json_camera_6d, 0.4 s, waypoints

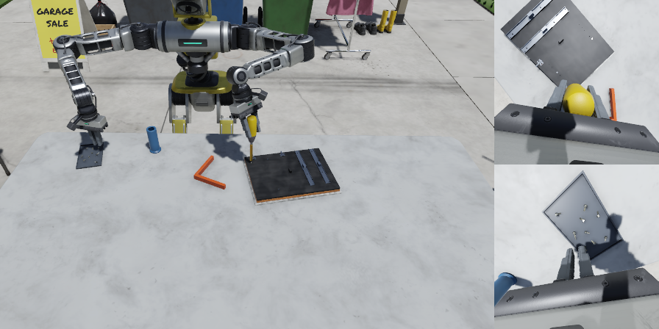R -603 -91 1498, -1 75 67, -98 -15 16, 10. L 21 -119 1342, 26 87 42, -71 46 -53, 37. Base. Camera 978, 0 -75 -66
{"right": {"position": [-0.603, -0.091, 1.498], "rotation": [-0.222, 0.648, -0.729, -0.975, -0.152, 0.162], "gripper": 0.010}, "left": {"position": [0.021, -0.119, 1.342], "rotation": [0.655, 0.156, -0.739, -0.709, 0.465, -0.530], "gripper": 0.037}, "base": [0.000, 0.000, 0.000]}

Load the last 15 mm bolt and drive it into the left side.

{"right": {"position": [-0.603, -0.088, 1.499], "rotation": [-0.222, 0.648, -0.729, -0.975, -0.152, 0.162], "gripper": 0.010}, "left": {"position": [0.020, -0.119, 1.342], "rotation": [0.646, 0.165, -0.745, -0.719, 0.457, -0.523], "gripper": 0.027}, "base": [0.000, 0.000, 0.000]}
